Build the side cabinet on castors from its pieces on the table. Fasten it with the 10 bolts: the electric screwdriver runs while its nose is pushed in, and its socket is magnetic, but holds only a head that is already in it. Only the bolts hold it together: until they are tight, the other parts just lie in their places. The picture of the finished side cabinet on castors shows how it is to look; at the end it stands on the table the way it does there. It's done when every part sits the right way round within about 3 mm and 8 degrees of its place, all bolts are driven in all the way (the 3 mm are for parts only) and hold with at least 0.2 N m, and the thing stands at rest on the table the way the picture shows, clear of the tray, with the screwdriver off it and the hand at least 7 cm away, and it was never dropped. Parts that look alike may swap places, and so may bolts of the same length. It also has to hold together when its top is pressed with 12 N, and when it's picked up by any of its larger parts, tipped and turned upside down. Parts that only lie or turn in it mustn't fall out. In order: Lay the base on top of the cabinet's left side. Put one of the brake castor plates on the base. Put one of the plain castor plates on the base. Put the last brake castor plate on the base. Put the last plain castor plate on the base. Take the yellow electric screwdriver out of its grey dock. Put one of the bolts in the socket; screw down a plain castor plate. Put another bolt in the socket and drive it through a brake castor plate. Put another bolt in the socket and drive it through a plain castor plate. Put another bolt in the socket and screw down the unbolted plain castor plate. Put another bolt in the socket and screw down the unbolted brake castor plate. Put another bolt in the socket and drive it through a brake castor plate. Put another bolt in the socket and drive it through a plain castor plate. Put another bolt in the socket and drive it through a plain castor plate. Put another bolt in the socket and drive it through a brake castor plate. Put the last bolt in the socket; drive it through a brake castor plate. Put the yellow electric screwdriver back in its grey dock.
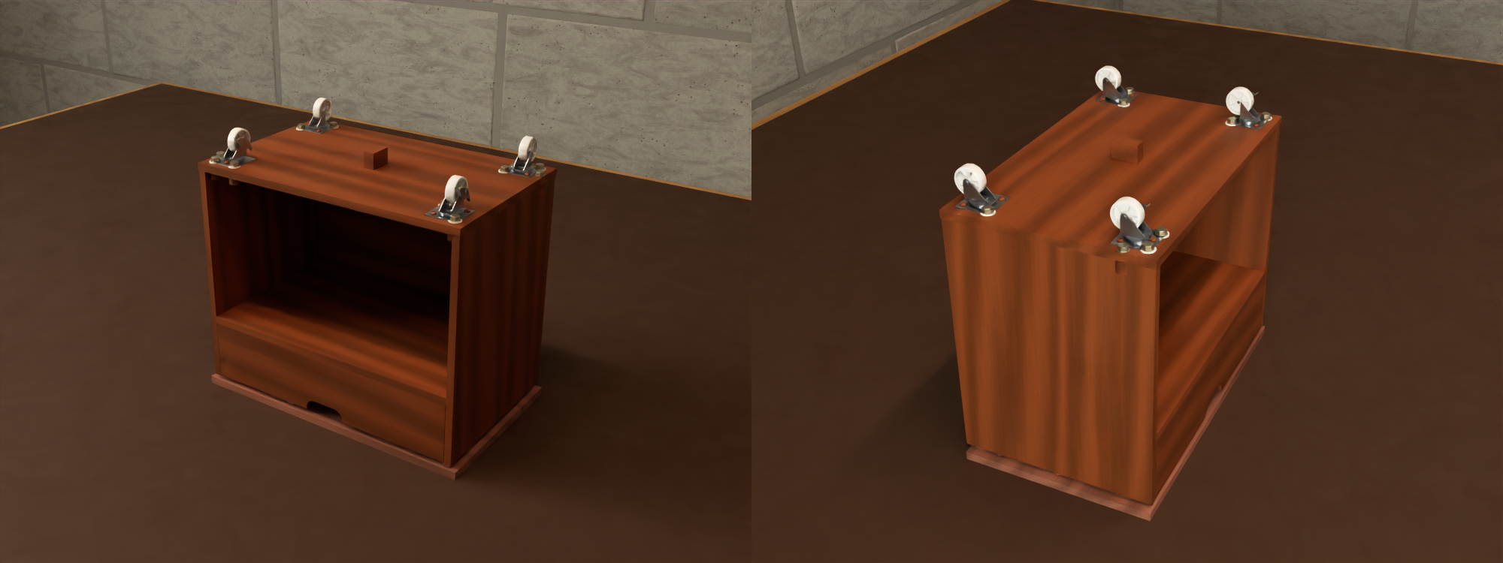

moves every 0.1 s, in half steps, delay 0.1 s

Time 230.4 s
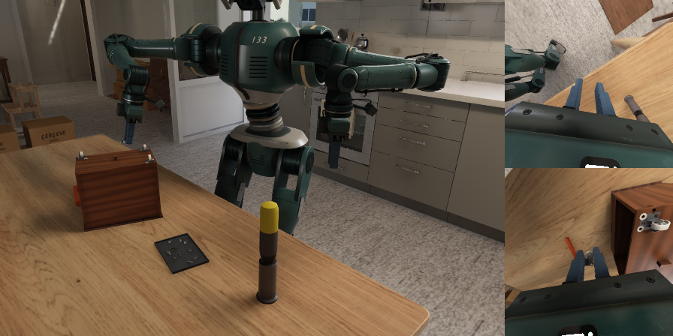C523 R397602541479598495542504409017e375533610 L552594472500600499492499400024e618540505

R502488463465528446500
R500486462467528441500
R500482462470528437500
R500480462473528434500
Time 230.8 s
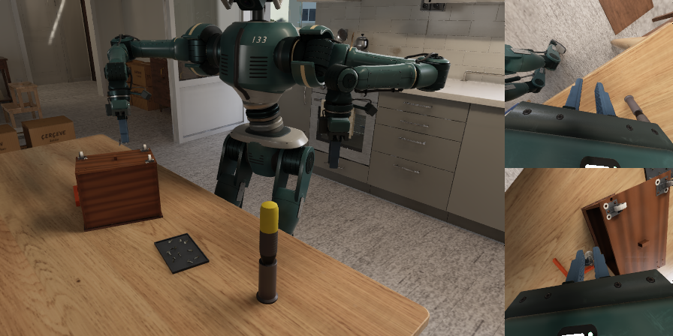C523 R397600534513596474519472406017e378535622 L552594472500600499492499400024e618540505

R499480464477526431500
R497478465481524430500
R497476465484520429500
R499474464487516426500
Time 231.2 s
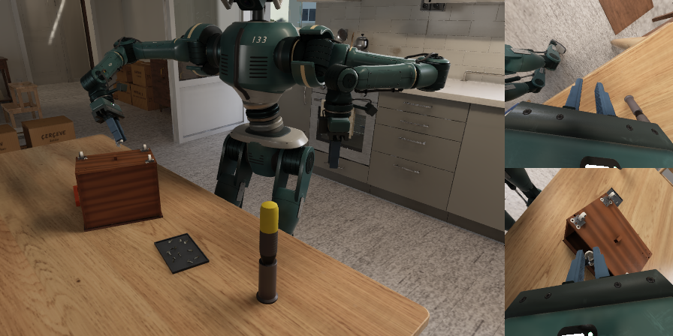C523 R397596526550573453481456412017e379537625 L552594472500600499492499400024e618540505

R499476466491512425500e491526457
R496480467494506424500
R494486468496502423500
R494496475496498423500
